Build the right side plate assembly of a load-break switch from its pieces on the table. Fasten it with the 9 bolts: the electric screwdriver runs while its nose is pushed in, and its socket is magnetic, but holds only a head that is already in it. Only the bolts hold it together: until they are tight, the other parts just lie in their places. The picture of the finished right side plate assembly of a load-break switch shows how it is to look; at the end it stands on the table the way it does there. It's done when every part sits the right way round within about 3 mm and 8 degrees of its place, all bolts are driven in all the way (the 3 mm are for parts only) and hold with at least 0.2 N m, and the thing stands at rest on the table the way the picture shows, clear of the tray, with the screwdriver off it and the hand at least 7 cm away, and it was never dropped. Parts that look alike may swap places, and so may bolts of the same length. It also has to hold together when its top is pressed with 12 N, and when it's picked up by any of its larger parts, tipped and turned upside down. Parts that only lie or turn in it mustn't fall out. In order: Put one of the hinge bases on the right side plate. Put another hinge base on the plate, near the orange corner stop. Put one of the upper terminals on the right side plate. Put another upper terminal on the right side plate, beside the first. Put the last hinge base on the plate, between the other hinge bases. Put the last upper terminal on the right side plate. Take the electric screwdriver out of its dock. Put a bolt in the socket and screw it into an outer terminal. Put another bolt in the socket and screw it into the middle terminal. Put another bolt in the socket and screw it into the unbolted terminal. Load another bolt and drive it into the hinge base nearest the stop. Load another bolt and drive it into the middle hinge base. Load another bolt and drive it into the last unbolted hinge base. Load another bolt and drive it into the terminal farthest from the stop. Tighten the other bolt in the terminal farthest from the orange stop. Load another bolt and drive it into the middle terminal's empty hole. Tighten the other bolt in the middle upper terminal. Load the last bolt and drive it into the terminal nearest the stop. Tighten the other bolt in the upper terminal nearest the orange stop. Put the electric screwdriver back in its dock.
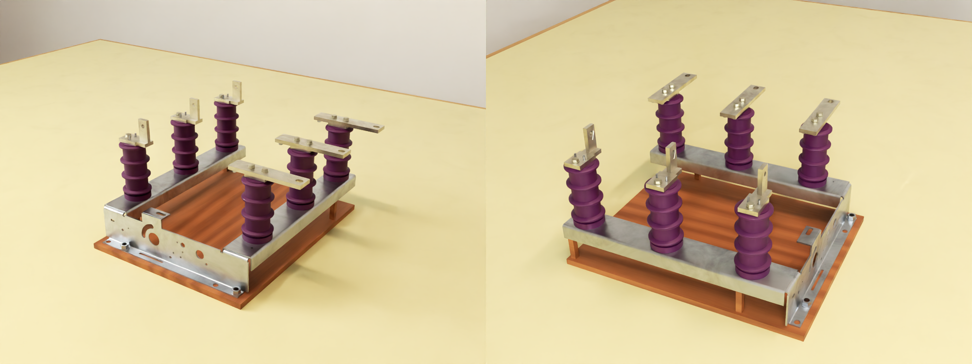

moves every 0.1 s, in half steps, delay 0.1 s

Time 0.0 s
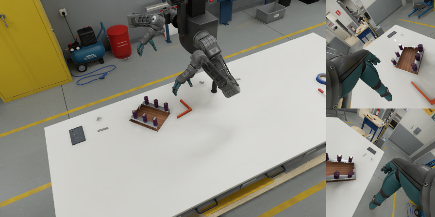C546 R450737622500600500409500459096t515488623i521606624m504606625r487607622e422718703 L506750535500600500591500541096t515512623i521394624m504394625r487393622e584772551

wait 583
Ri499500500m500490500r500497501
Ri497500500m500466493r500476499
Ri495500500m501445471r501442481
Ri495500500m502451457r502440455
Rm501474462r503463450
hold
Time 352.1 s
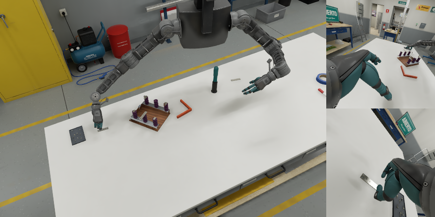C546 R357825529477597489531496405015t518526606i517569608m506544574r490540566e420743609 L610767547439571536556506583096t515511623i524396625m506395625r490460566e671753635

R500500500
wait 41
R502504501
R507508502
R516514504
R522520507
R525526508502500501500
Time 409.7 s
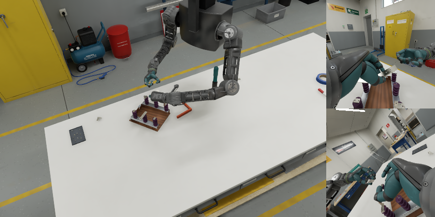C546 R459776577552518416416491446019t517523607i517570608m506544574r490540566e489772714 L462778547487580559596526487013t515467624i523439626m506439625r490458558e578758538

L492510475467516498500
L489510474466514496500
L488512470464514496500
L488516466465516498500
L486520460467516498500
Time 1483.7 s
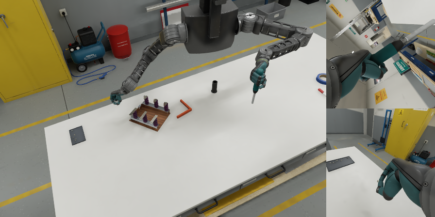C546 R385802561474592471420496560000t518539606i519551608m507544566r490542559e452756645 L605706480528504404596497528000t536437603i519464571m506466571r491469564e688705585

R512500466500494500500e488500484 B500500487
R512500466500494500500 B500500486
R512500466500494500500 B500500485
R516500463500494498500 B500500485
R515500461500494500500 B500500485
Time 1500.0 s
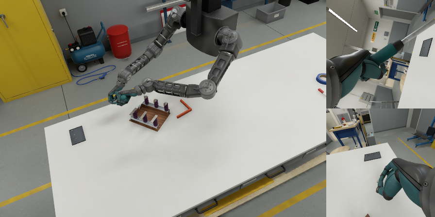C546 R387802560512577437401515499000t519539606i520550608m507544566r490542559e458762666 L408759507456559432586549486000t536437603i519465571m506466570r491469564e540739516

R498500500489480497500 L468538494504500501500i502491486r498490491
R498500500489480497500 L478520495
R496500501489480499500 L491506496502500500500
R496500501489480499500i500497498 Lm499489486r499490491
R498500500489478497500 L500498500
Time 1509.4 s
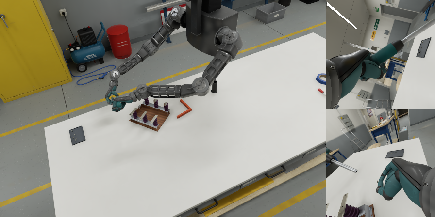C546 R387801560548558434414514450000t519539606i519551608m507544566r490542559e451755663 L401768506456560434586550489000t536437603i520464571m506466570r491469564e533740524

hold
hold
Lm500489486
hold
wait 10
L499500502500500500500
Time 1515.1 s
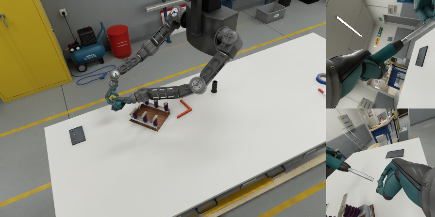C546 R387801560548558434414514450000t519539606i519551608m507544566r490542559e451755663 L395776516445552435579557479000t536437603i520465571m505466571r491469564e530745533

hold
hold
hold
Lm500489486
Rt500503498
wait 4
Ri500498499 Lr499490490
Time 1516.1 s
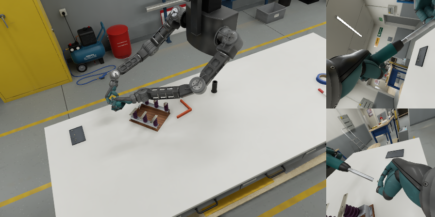C546 R387801560548558434414514450000t519539606i519551608m507544566r490542559e451755663 L395776516445552435579557479000t536437603i520465571m505466571r491469564e530745533

hold
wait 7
Lr500490491
Lm501489486
Li501491486
hold
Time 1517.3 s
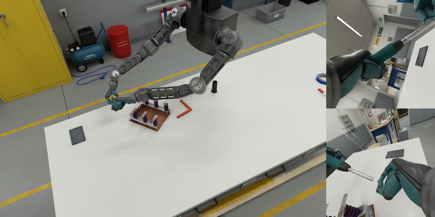C546 R387801560548558434414514450000t519539606i519551608m507544566r490542559e451755663 L395776516445552435579557479000t536437603i519465571m505466571r491469564e530745533

Lm500489486
hold
hold
Lr499490491
hold
hold
hold
hold
Lm499489486
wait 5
Li502491486r498490491
hold
Lm500489486
hold
Lr499490491
hold
hold
hold
Lr500490491
hold
L493500504499504504500m501489485
L485504508497510511500
L486506510496514516500
R498498500 L490504509496514516500m500489486
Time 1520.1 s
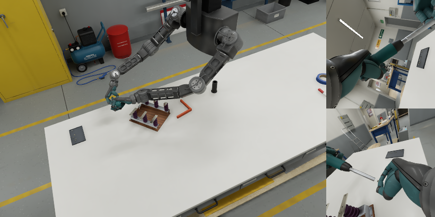C546 R387801560548558434414514450000t519539606i519551608m507544566r490542559e451755663 L394776517441549436576560475000t536437603i520465571m506466570r491468564e529746534

L493500506496510509500
L495498503
L496500501r499490491
R500500500 L499502502
L499500502
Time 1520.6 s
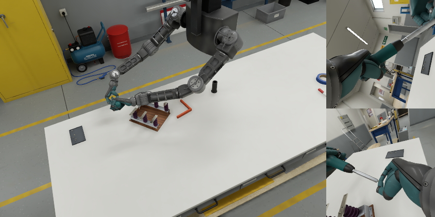C546 R387801561548558434414514450000t518539606i519551608m507544566r490542559e451755663 L392777519433542439569564468000t536437603i520465571m506466570r491468564e528745535

hold
L499498502
L499496502
hold
L500498500m499489486
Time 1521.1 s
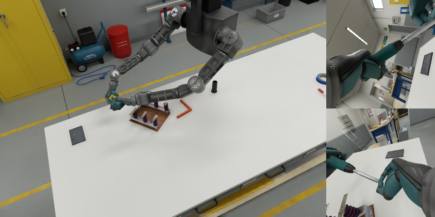C546 R387801560548558434414514450000t518539606i519551608m507544566r490542559e451755663 L392777519433542439570564468000t536437603i520465571m506466570r491468564e528745535

L500500500
L498502499
hold
Ri501497498 L497500497
L497500497m500489486
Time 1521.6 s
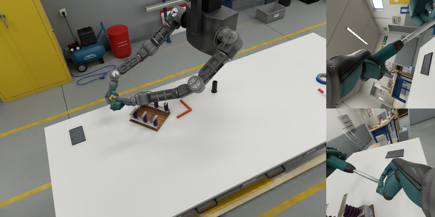C546 R387801561548558434414514450000t518539606i519551608m507544566r490542559e451755663 L391777519433542439569564468000t536437603i520465571m505466570r491468564e527745536

L498498500
hold
L502500501
hold
L500500500
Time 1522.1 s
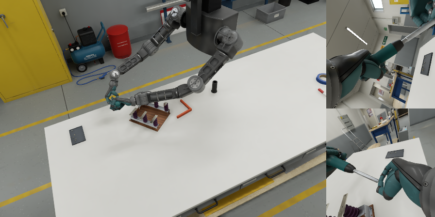C546 R387801561548558434414514450000t518539606i520551608m507544566r490542559e451755663 L391777519433542439569564468000t536437603i520465571m505466570r491468564e527745535

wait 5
Lm500489487r498490491
hold
hold
hold
Lr499490491
hold
hold
hold
Lr500490491
hold
hold
hold
hold
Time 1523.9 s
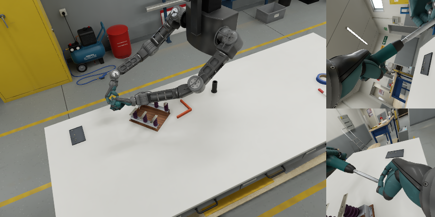C546 R387801561548558434414514450000t519539606i520551608m507544566r490542559e451755663 L391777519433542439569564468000t536437603i520465571m505466570r491468564e527745536

hold
Rt501502499
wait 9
Lr499491490
hold
hold
hold
Lr499490491
Lm501489486
hold
hold
hold
hold
Lm500489486
hold
R498502500t500501499m500500501
R499504502r500500501
R497504505t500501500m500499502
R496506507i500498499 Lm499489487
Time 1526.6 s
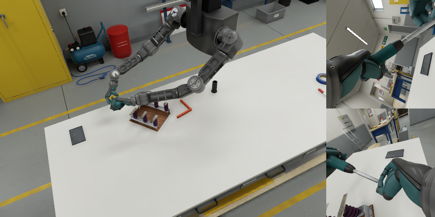C546 R387801561548558434414514450000t519539606i520551608m507544567r490542559e451755663 L391777520433542439569564468000t536437603i520465571m506466570r491468564e527745536

R496508509r500499501
R495510512m500500501
R495512514r500500501
R496508509t499501499
R499504502r500500501
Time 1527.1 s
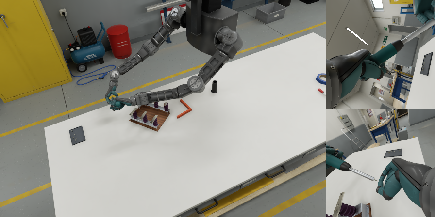C546 R386804563548558434414514450000t519539606i520550608m507543569r490541561e452755664 L391777520433542439569564468000t536437603i520465571m505466570r491468564e527745536

Rm500500501
hold
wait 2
Lm500489486
hold
hold
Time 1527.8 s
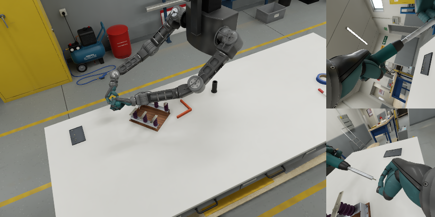C546 R385804564548558434414514450000t518539606i520550607m507543570r490541562e452755664 L391777520433542439570564468000t536437603i520465571m505466570r491468564e527745536

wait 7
Lm501489487
hold
hold
hold
hold
Lm500489486
hold
hold
hold
hold
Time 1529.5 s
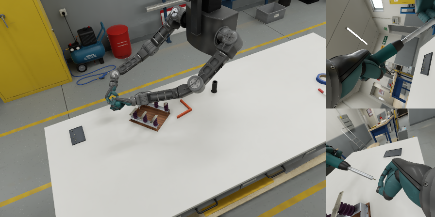C546 R385804564548558434414514450000t518539606i520550607m507543570r490541562e452755664 L391777520433542439569564468000t536437603i520465571m506466570r491468564e527745536

Lm499489487
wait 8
Lm500489486
hold
hold
hold
Li501491486
hold
hold
hold
hold
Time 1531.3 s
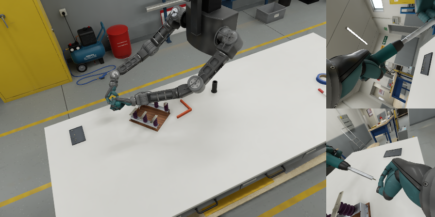C546 R385804564548558434414514450000t518539606i520550607m507543570r490541562e452755664 L391777520433542439569564468000t536437603i519465571m505466570r491468564e527745536

hold
Li502491486
hold
hold
Lm501489486
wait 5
Lm500489487
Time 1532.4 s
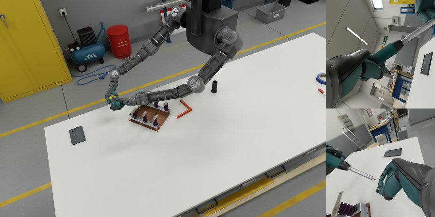C546 R385804564548558434414514450000t518539606i520550607m507543570r490541562e452755664 L391777520433542439569564468000t536437603i520465571m506466570r491468564e527745536

hold
hold
hold
hold
Lm499489486
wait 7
Lr499490492
hold
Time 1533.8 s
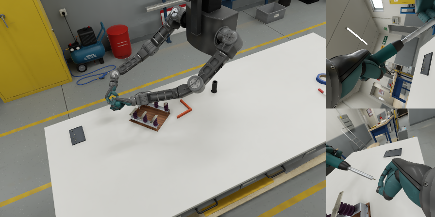C546 R385804564548558434414514450000t518539606i520550607m507543570r490541562e452755664 L391777520433542439569564468000t536437603i520465571m505466570r491468564e527745536

Lm500489487
hold
hold
Lr500490491
hold
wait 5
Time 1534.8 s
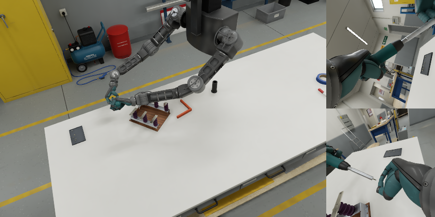C546 R385804564548558434414514450000t518539606i520550607m507543570r490541562e452755664 L391777520433542439569564468000t536437603i520465571m505466571r491468564e527745536

Lr499491490
Lm501489486
hold
hold
Lm500489486
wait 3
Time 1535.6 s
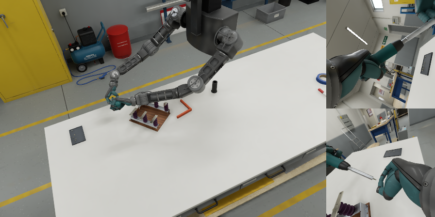C546 R385804564548558434414514450000t518539606i520550607m507543570r490541562e452755664 L391777520433542439569564468000t536437603i520465571m506466570r491468564e527745536

Lr499490491
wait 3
L500498498m499489486
L501494496
L506488492500502500500
L517482496497506497500
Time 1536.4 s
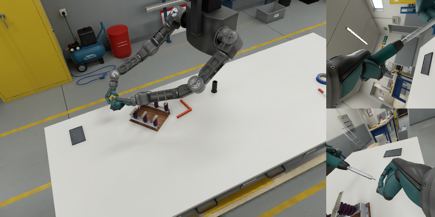C546 R385804564548558434414514450000t518539606i520550607m507543570r490541562e452755664 L392776519433542439569564468000t536437603i520465571m505466570r491468564e528745535

L530478503494510493500
L543474514489514490500e552500442
L551470524483520488500
L558472533480524486500
L561474539478528487500
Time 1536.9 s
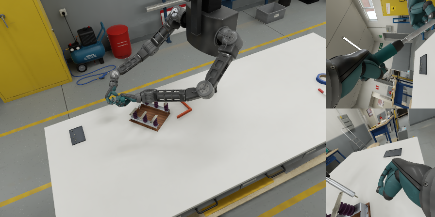C546 R385804564548558434414514450000t518539606i520550607m507543570r490541562e452755664 L402770523428540443569554452000t536437603i520465571m505466570r491468564e539746522

L561476540478530487500r498490491e548454435
L559476539479530489500
L559476539480530493500m500489486
L557478539480532495500r499490491e540454455
L557478538480532495500
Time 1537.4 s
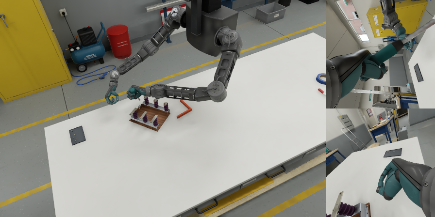C546 R385804564548558434414514450000t518539606i520550607m507543570r490541562e452755663 L419763534418536456556535425000t536437603i520465571m505466570r490468564e553736506

L556476534479532497500
L558476535480532501500
L558478535482534502500
L556478536484534504500
L554478534485534506500m501489487r500490491
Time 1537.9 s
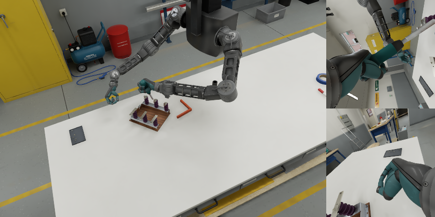C546 R386804564548558434414514450000t518539606i520550607m507543570r490541562e452756664 L435757545407529477529519406000t536437603i520465571m505466570r490468564e565729499

L556480536485534508500
L558480535486534510500
L558478533486534512500
L556478534489534513500
L553480532491534515500
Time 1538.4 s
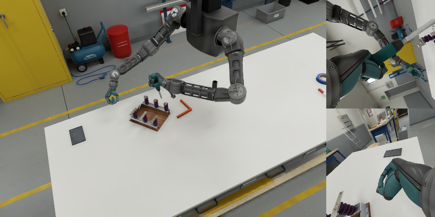C546 R385804564548558434414514450000t518539606i520550607m507543570r490541562e452756664 L450751556402517504497506400000t536437603i520465571m506466570r491468564e579736500

L549486531494530516500m500489486
L541500525495524514500
L530512521497520511500
L517522512499512506500r499490491
L508528506500506502500m499489486
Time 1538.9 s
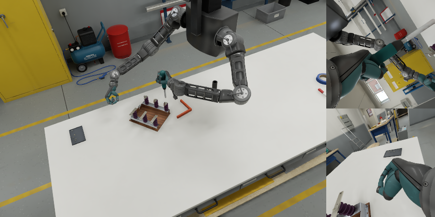C546 R385804564548558434414514450000t518539606i520550607m507543570r490541562e452756664 L462750564404505526474499404000t536437603i520465571m506466570r491468564e587743504

L502526501
L500518500498500499500
L500508500
hold
hold
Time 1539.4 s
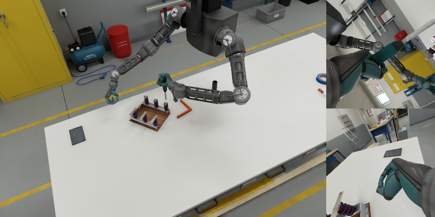C546 R385804564548558434414514450000t518539606i520550607m507543570r490541562e452756664 L463755565404504528472498404000t536437603i520465571m505466570r491468564e588746506

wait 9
Lm500489487
hold
hold
hold
hold
hold
hold
hold
hold
Lr498490491
hold
hold
Lr499490491
hold
hold
hold
hold
hold
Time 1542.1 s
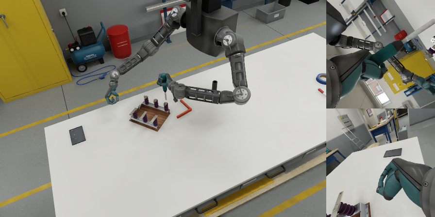C546 R385804564548558434414514450000t518539606i520550607m507543570r490541562e452756664 L463755565404505528472498404000t536437603i520465571m505466570r490468564e588745506

Lr500490491
hold
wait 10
Lm501489486
Lr499490491
hold
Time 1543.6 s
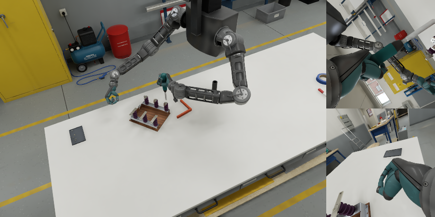C546 R385804564548558434414514450000t518539606i520550607m507543570r490541562e452756664 L463755565404505528472498404000t536437603i520465571m506466570r491468564e588745506

Lm500489486
hold
hold
hold
Li501491487
hold
Lm499489486
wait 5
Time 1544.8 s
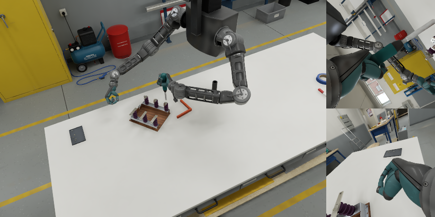C546 R385804564548558434414514450000t518539606i520550607m507543570r490541562e452756664 L463755565404505528472498404000t536437603i519464571m505466570r491468564e588745506

hold
Li502491486
Lm500489486
hold
hold
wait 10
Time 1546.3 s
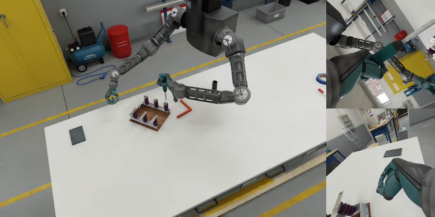C546 R385804564548558434414514450000t518539606i520550607m507543570r490541562e452756664 L463755565404505528472498404000t536437603i520464571m505466570r491468564e588745506

hold
hold
hold
hold
hold
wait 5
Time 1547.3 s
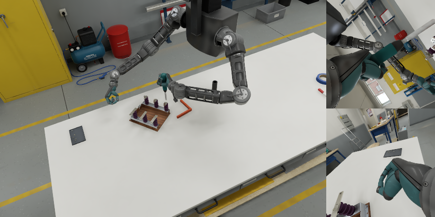C546 R385804564548558434414514450000t518539606i520550607m507543570r490541562e452756664 L463755565404505528472498404000t536437603i520464571m505466570r490468564e588745506

Lr498491491
hold
hold
hold
Lr499490491
hold
Lr500490491
Lm501489486
hold
hold
hold
Lm500489486
hold
hold
Li501492485
Lm499489486
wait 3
